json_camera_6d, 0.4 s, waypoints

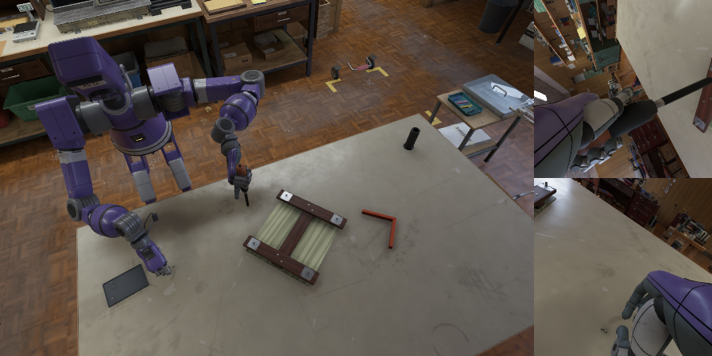R -368 326 1146, 14 56 81, 54 65 -54, 4, tips 18 33 107, 18 61 108, 7 43 74, -10 40 66. L -32 27 1002, 86 51 -2, 47 -77 44, 0, tips 65 -96 79, 21 -30 72, 5 -26 64, -11 -25 57. Base. Camera 1119, -5 -61 -79
{"right": {"position": [-0.368, 0.326, 1.146], "rotation": [0.829, -0.516, 0.216, 0.542, 0.646, -0.538], "gripper": 0.004, "thumb": [0.018, 0.033, 0.107], "index": [0.018, 0.061, 0.108], "middle": [0.007, 0.043, 0.074], "ring": [-0.010, 0.040, 0.066]}, "left": {"position": [-0.032, 0.027, 1.002], "rotation": [-0.206, 0.391, 0.897, 0.466, -0.767, 0.441], "gripper": 0.000, "thumb": [0.065, -0.096, 0.079], "index": [0.021, -0.030, 0.072], "middle": [0.005, -0.026, 0.064], "ring": [-0.011, -0.025, 0.057]}, "base": [0.000, 0.000, 0.000]}

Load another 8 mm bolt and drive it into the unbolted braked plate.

{"right": {"position": [-0.354, 0.332, 1.174], "rotation": [0.814, -0.533, 0.232, 0.566, 0.634, -0.527], "gripper": 0.000, "thumb": [0.019, 0.041, 0.103], "index": [0.019, 0.054, 0.105], "middle": [0.007, 0.043, 0.071], "ring": [-0.010, 0.040, 0.062]}, "left": {"position": [-0.032, 0.026, 1.001], "rotation": [-0.213, 0.387, 0.897, 0.462, -0.769, 0.441], "gripper": 0.000, "thumb": [0.064, -0.096, 0.080], "index": [0.021, -0.030, 0.069], "middle": [0.005, -0.030, 0.061], "ring": [-0.011, -0.028, 0.054]}, "base": [0.000, 0.000, 0.000]}
